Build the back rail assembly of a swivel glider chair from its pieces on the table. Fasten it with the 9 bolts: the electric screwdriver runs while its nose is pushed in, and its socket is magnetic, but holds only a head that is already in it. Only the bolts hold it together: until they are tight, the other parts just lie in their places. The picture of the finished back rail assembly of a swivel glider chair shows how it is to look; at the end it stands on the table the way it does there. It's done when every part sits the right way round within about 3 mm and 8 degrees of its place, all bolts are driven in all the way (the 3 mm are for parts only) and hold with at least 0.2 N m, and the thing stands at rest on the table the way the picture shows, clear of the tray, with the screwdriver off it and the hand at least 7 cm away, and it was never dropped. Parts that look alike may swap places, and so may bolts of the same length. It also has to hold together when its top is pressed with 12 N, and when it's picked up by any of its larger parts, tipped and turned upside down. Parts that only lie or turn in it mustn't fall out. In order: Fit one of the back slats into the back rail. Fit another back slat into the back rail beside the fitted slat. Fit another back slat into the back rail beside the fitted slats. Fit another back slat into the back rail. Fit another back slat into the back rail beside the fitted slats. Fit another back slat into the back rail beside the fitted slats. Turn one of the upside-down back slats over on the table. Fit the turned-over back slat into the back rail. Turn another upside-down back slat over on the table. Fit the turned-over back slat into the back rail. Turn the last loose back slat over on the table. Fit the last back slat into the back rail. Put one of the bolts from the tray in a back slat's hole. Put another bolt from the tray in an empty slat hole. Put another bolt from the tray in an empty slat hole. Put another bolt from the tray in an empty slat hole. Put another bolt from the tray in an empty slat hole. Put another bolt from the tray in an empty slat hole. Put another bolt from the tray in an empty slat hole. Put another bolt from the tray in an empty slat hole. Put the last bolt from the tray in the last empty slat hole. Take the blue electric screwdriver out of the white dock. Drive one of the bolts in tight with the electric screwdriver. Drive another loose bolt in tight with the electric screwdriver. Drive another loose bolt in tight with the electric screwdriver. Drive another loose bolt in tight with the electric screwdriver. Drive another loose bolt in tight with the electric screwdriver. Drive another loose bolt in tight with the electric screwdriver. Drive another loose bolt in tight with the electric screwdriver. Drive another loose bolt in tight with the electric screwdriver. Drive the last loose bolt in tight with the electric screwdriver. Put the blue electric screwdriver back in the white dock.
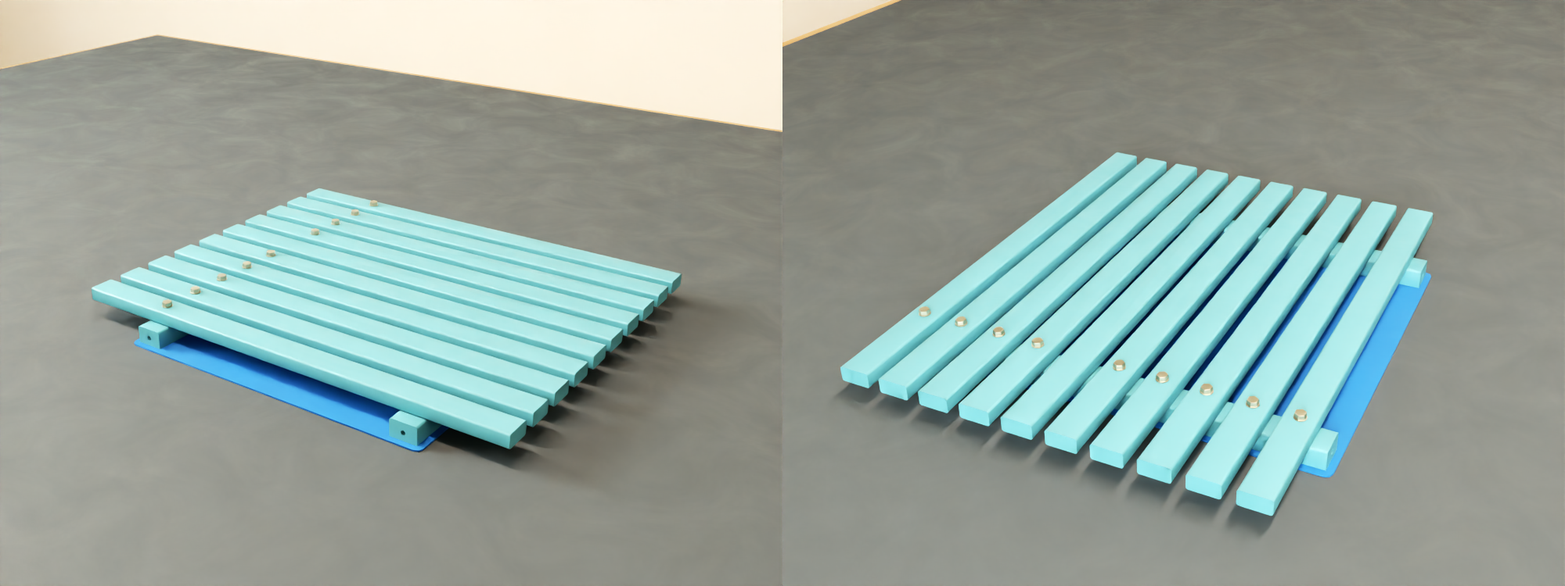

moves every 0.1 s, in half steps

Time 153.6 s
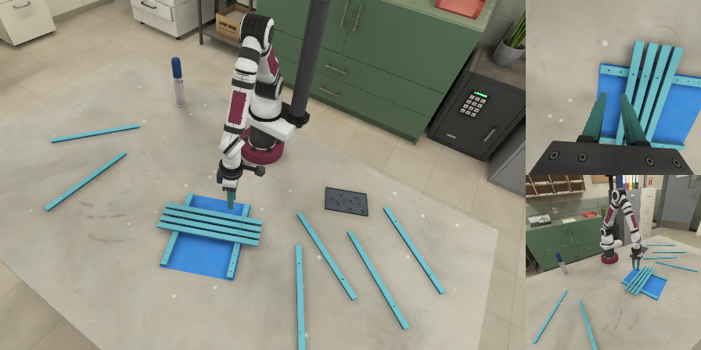C548 R498709405502600499491499400026

R548496451500454508500
R560500437499444509500
R568500430497440509500
R573502431496438508500
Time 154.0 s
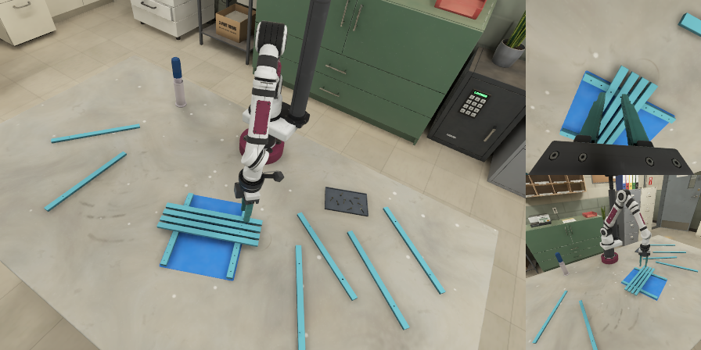C548 R511709392495600498530500404030

R575502430496442508500
R579500431494444506500
R581500431491446505500
R582502434491450505500
